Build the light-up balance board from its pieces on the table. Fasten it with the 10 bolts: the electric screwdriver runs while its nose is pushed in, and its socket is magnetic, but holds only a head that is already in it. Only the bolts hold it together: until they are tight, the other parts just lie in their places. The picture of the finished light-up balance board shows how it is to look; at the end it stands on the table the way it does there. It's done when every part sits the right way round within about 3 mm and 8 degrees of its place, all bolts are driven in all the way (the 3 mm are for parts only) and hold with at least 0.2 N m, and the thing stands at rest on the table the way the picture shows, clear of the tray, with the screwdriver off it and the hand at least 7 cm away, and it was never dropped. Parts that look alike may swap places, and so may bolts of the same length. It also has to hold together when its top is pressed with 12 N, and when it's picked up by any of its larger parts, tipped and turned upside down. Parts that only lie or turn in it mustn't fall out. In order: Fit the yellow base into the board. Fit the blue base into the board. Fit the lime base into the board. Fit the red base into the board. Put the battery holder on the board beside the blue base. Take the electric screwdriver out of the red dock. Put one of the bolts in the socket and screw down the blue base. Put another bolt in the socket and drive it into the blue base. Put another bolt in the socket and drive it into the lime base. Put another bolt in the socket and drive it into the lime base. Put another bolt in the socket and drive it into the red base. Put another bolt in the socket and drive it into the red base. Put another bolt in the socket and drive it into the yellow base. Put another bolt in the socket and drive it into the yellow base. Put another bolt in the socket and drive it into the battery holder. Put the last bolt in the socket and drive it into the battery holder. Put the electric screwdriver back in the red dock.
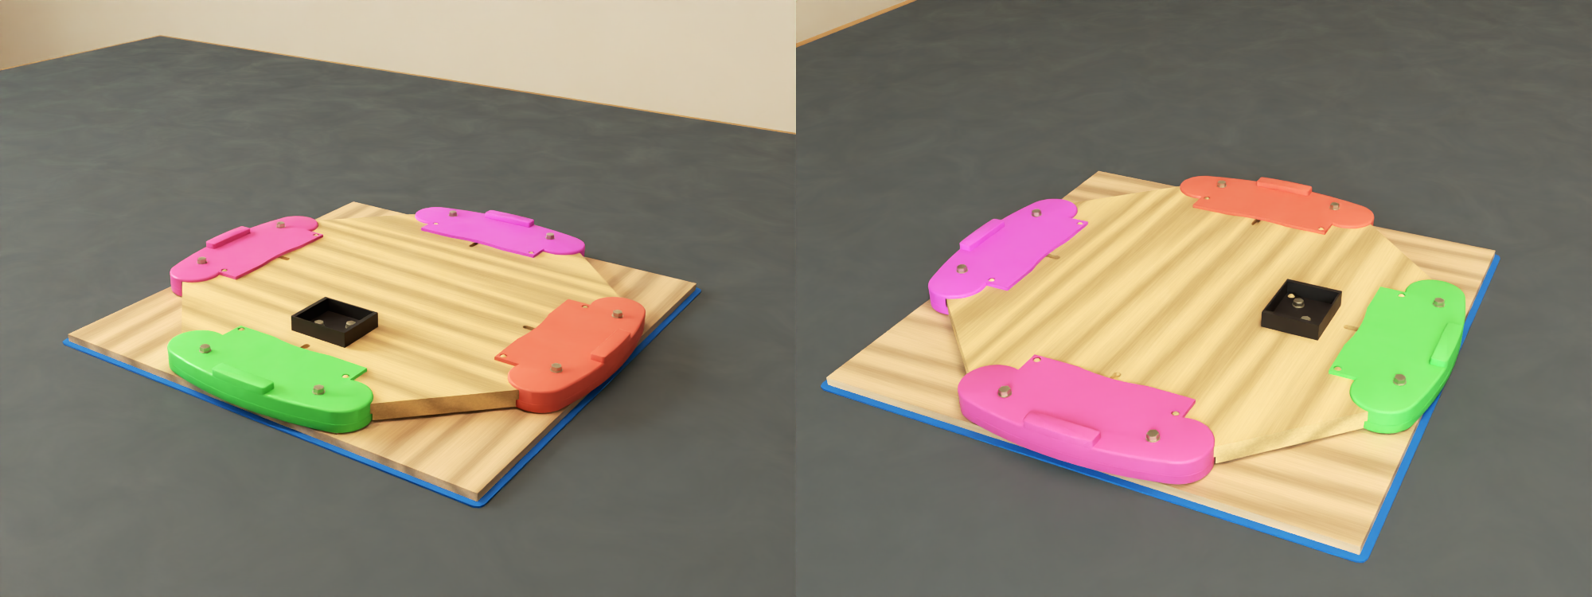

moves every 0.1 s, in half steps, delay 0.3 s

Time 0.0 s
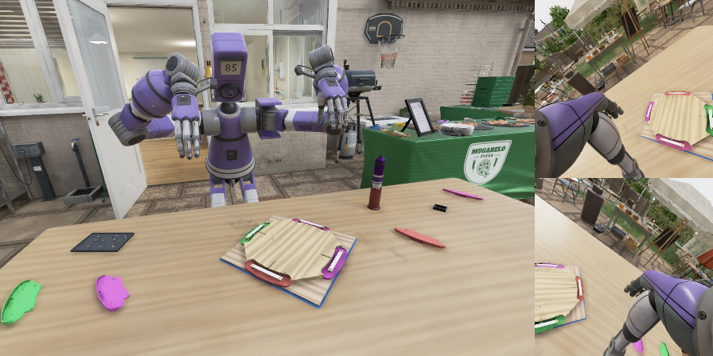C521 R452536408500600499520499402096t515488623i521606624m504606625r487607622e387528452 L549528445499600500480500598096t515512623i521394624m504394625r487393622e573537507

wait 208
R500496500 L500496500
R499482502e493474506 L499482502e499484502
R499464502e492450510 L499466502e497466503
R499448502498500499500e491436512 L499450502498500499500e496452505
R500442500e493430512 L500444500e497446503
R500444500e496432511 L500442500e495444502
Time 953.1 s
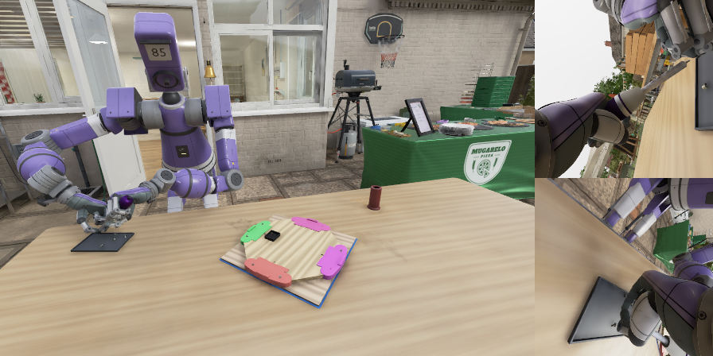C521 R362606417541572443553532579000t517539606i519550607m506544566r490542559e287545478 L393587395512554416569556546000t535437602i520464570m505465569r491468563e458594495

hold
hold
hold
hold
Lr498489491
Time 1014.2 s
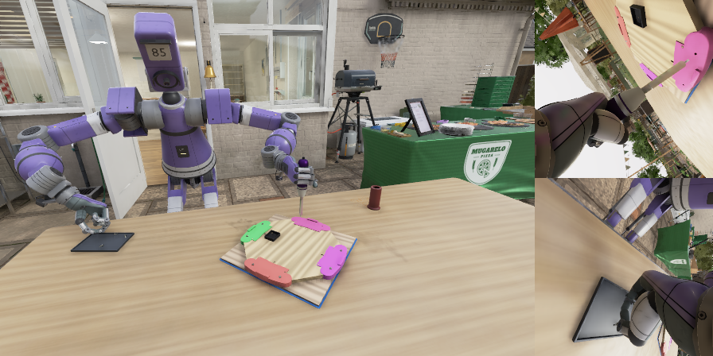C521 R362607417540572443553533579000t517539606i519550607m507544566r490542559e286541477 L543569430596507473527496596000t535436602i520463569m506464568r491468563e526542534

hold
Li501493488m501489491
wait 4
Lm500489490
Li501493488
hold
Lm499489490
L500500500
L497504501
L497506503
L495508502
L497508501
L498508499
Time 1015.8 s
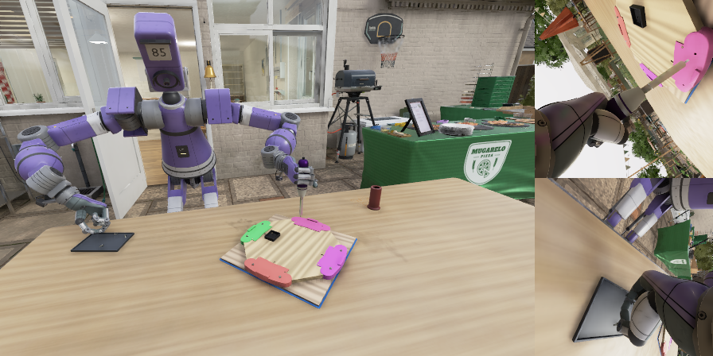C521 R362607417540572443553533579000t517539606i519550607m507544566r490542559e286541477 L543570430596507473527496596000t535436602i520463569m505464568r491468563e525543534

L500506500
L500504500
L499504502
hold
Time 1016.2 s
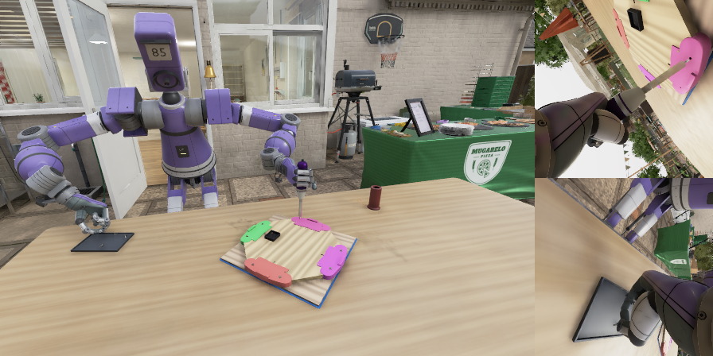C521 R362607417540572443553533579000t517539606i519550607m507544566r490542559e286541477 L542572431596507474527496596000t535436602i520463569m505464568r491468563e525544534

L499504502
hold
L500506500
hold
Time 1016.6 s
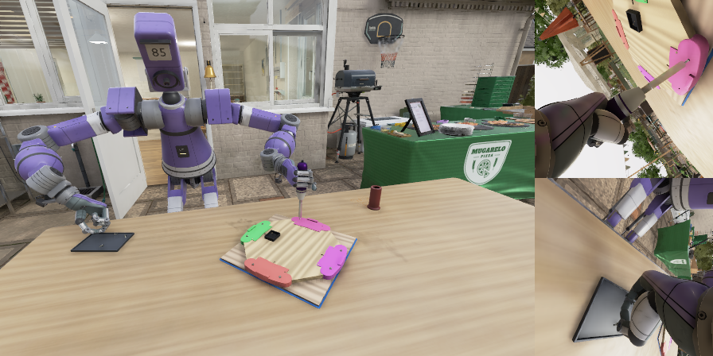C521 R361607417540572443553533578000t517539606i519550607m507544566r490542559e286541477 L542572431596507474527496596000t535436602i520463569m505464568r491468563e525544534

hold
hold
Li502493488
Lm501490490
hold
L497504501
hold
Li501493488
hold
Lm500489490
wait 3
Lm499489490
hold
hold
Li501493488
L498498499
L497494501
hold
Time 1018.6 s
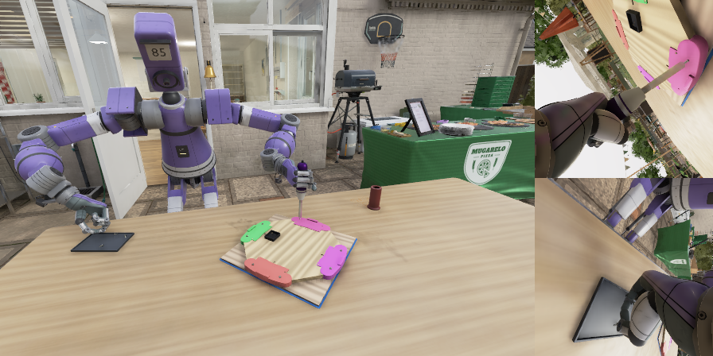C521 R361607417540572443553533578000t517539606i519550607m507544566r490542559e286541477 L542572431596507474527496596000t535436602i520463569m505465568r491468562e525544534

L500494500
L500498500
L501500498
L500504500m500489491
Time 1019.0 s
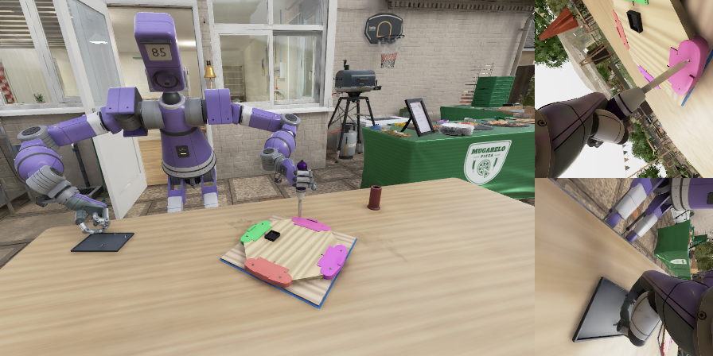C521 R362607417540572443553533579000t517539606i519550607m507544566r490542559e286541477 L542572431596507473527496596000t535436602i520463569m505465568r491468562e525544534

L502502501
L499504502
L500502500
L500504500i500493488
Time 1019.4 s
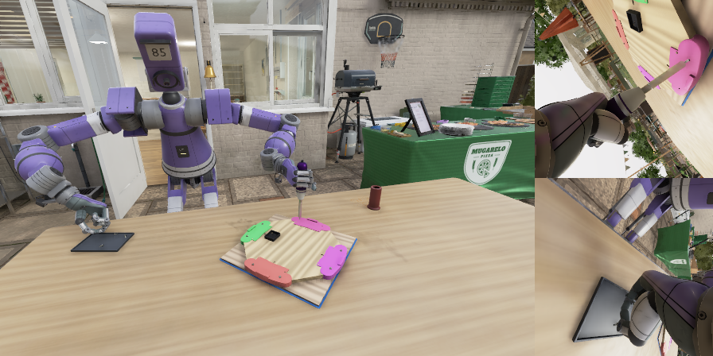C521 R362607417540572443553533579000t517539606i519550607m507544566r490542559e286541477 L542572431596507474527496596000t535436602i520463569m505464568r491468563e525544534

hold
hold
hold
hold
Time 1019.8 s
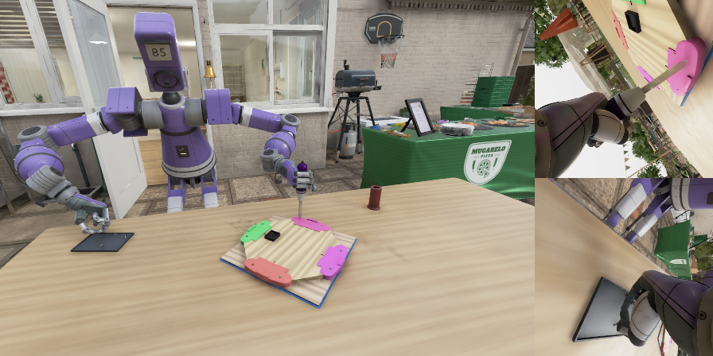C521 R361607417540572443553533578000t517539606i519550607m507544566r490542559e286541477 L542573431596507473527496596000t535436602i520463569m505464569r491468563e525545534

Lr499489492
Li501493488
hold
Lm501490490
hold
Lr499489491
hold
hold
Lm500490490
Li501493488
hold
hold
Lm499490490
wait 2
L500506500
L500514500
L499518502
L499520502
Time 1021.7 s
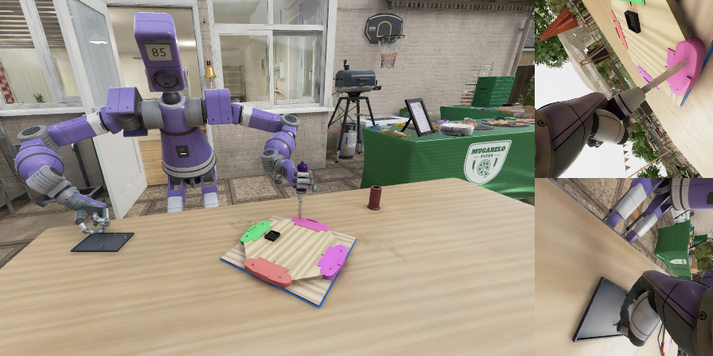C521 R362607417540572443553533579000t517539606i519550607m507544566r490542559e286541477 L542573431596507474527496596000t535436602i520463569m505465568r491468563e525545534

hold
hold
hold
L497514501
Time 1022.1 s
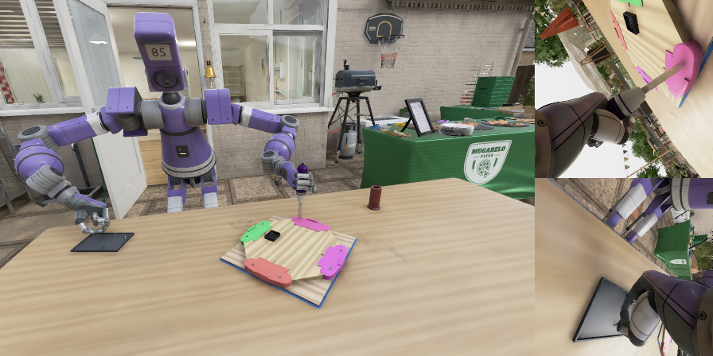C521 R361606417540572443553533578000t517539606i519550607m507544566r490542559e286541477 L542575431596508474527497596000t535436602i520463569m505465568r491468563e525546534

Lm501489490
Li502493488
Le494520504
Lr500489491
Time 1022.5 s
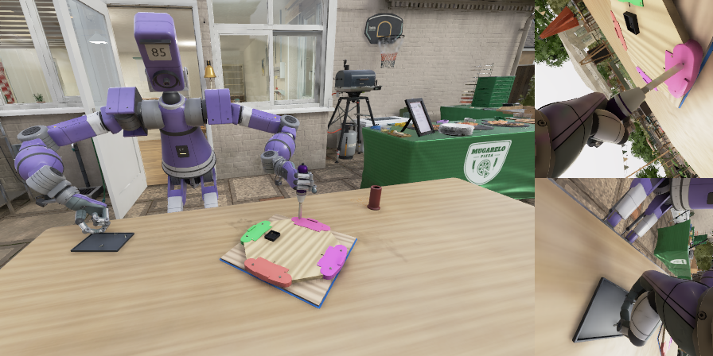C521 R361607417540572443553533578000t517539606i519550607m507544566r490542559e286541477 L542575431596508474527497596000t535436602i520463569m505465568r491468563e525546534

L497512501
L498510499m500489491
hold
L497508501
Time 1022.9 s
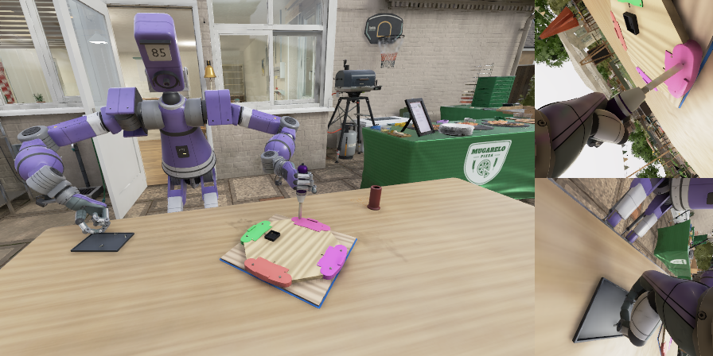C521 R361607417540572443553533579000t517539606i519550607m507544566r490542559e286541477 L542575431596508474527497596000t535436602i520463569m506465568r491468562e524547535

hold
Li501493488
hold
Lr499489491
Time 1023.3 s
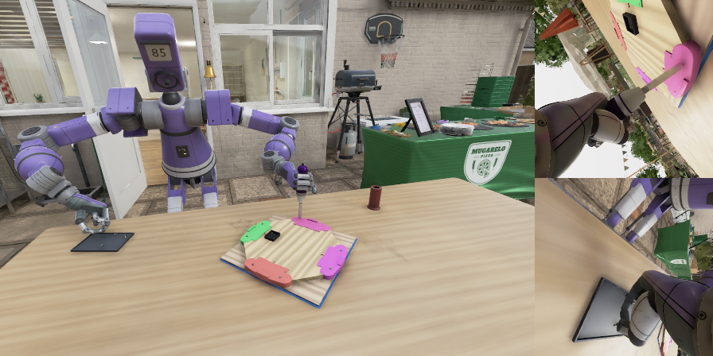C521 R361606417540572443553533578000t517539606i519550607m507544566r490542559e286541477 L542575431596508473527496596000t535436602i520463569m506464568r491468562e524547535

hold
hold
hold
hold
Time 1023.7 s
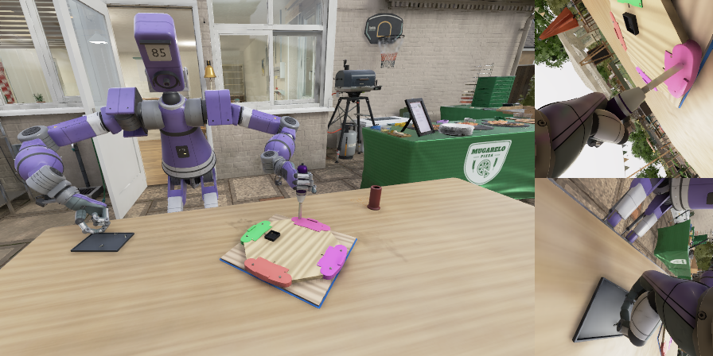C521 R361606417540572443553533578000t517539606i519550607m507544566r490542559e286541477 L542575431596508473527496596000t535436602i520463569m506464568r491468562e524547535

hold
hold
Lm499489490
Lr499489492
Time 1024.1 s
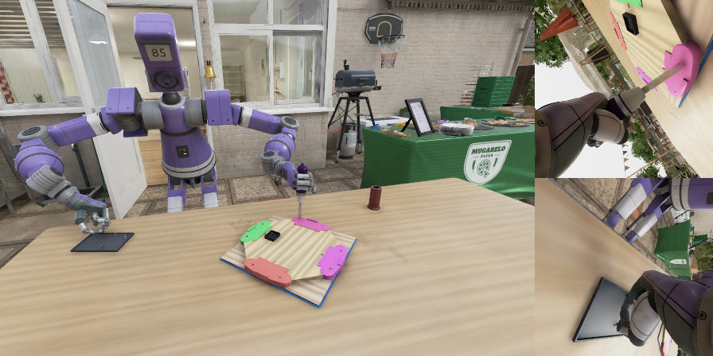C521 R361606417540572443553533578000t517539606i519550607m507544566r490542559e286541477 L542575431596508474527496596000t535436602i520463569m506464568r491468562e524547535

hold
Li500492488
hold
hold
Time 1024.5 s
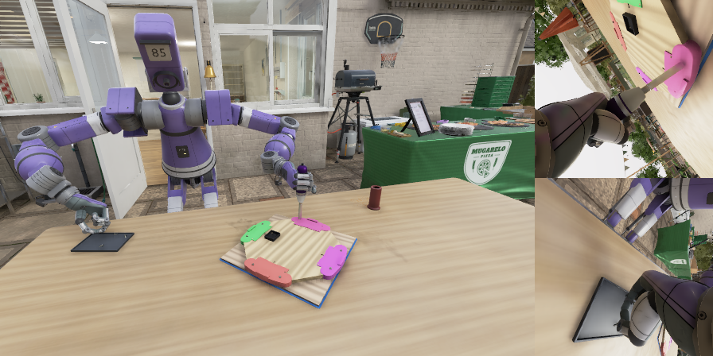C521 R361606417540572443553533578000t517539606i519550607m507544566r490542559e286541477 L542575431596508474527496596000t535436602i520463569m505464568r491468563e524547535

hold
hold
Lr499489491
L500508500i501493488m501490490
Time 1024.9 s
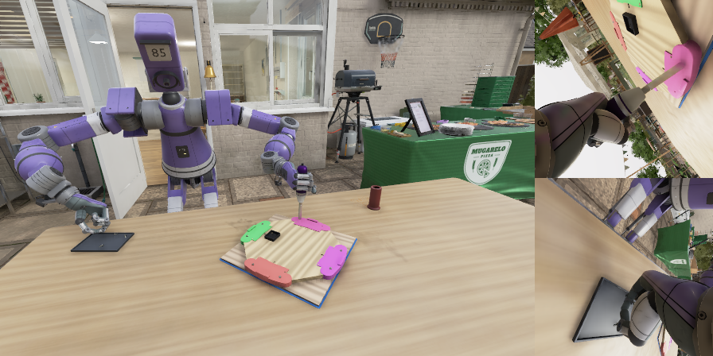C521 R361606417540572443553533578000t517539606i519550607m507544566r490542559e286541477 L542575431596508474527497596000t535436602i519463569m505464568r491468563e524548535

hold
L497508501
L497508501i502492489m500489491
hold
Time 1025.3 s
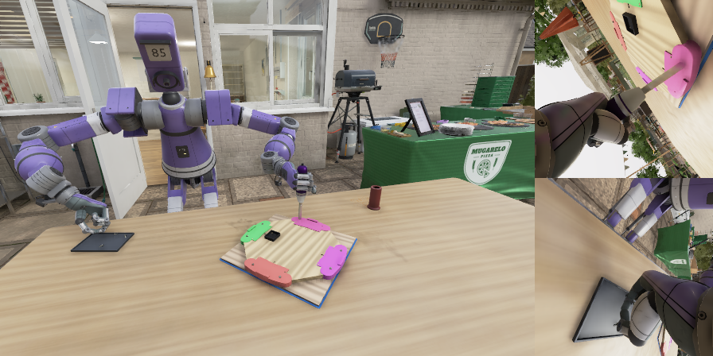C521 R361606417540572443553533578000t517539606i519550607m507544566r490542559e286541477 L542575431596508474527497596000t535436602i519463569m505465568r491468562e524548535

hold
hold
hold
Lm500489491
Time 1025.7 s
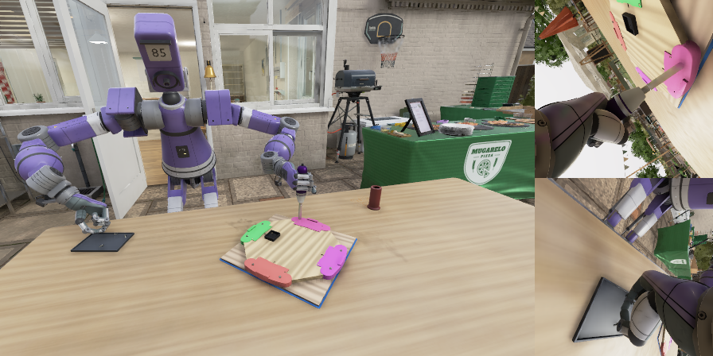C521 R361606417540572443553533578000t517539606i519550607m507544566r490542559e286541477 L542575431596508474527496596000t535436602i520463569m506465568r491468562e524548535

hold
hold
Lr499489492
hold
hold
hold
Li501492489
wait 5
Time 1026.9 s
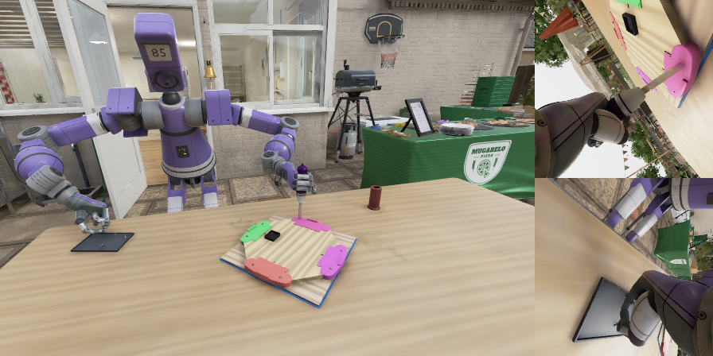C521 R361606417540572443553533578000t517539606i519550607m507544566r490542559e286541477 L542575431596508474527496596000t535436602i520463569m506464569r491468563e524548535

hold
hold
Li501493488
hold
hold
hold
Lr499489491
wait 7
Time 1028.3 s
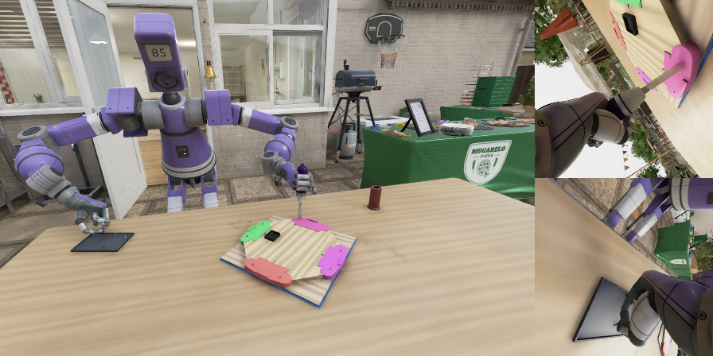C521 R361606417540572443553533578000t517539606i519550607m507544566r490542559e286541477 L542575431596508474527496596000t535436602i520463569m506464568r491468563e524548535

hold
hold
hold
hold
Lm499490490
hold
hold
hold
hold
Lr500489491
Lm500489490
hold
hold
Lm501489490
Lr499489491
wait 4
L498504499
L498500499
L497496501
L499490502m500489490
L500480500
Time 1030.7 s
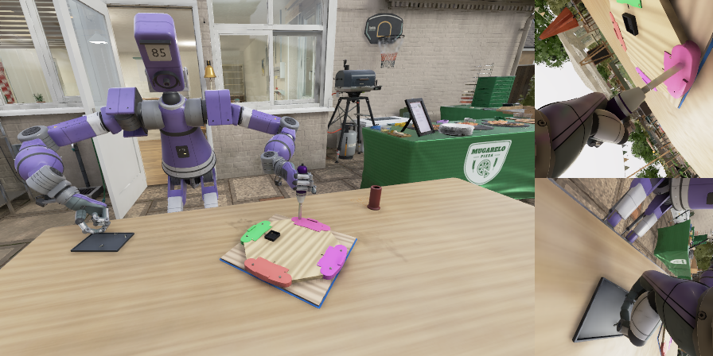C521 R361606417540572443553533578000t517539606i519550607m507544566r490542559e286541477 L542575431596508474527496596000t535436602i520463569m506465568r491468562e524547535

Ri500499499 L498466499
R500498500501498503500t501500500i500502500m500500502r500499502 L493460497500502504500
R505498498506494507500t500497500i499507501m500498504r500499505e511500481 L481464495500506506500m499489491
R514500490515482516500t500495501i499509501m500498505r500498507 L456478488500512513500
